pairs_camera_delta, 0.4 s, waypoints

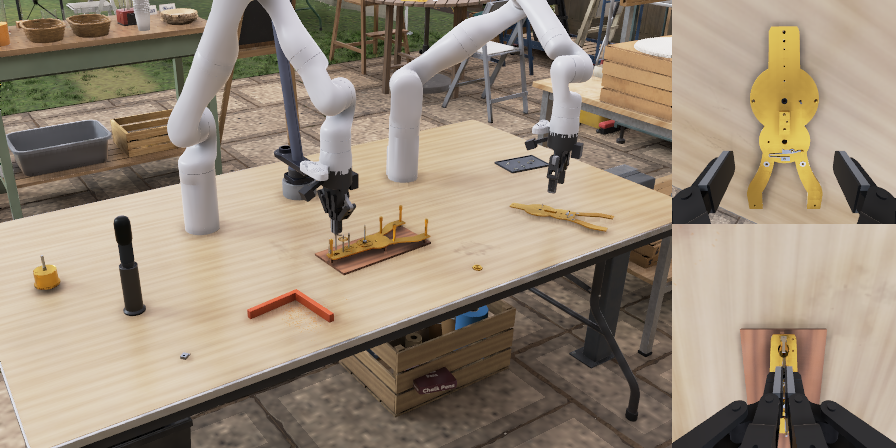R 1 -2 1767, 1 90 44, -58 -36 73, 2. L 597 -109 2017, -2 93 38, 49 -32 81, 85. Camera 876, -1 -90 -44

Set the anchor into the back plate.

R: position x=+1 y=+9 z=+5 rotation rx=+0.2 ry=+0.2 rz=-0.4 grip=-2 | L: position x=+0 y=+0 z=+0 grip=+1
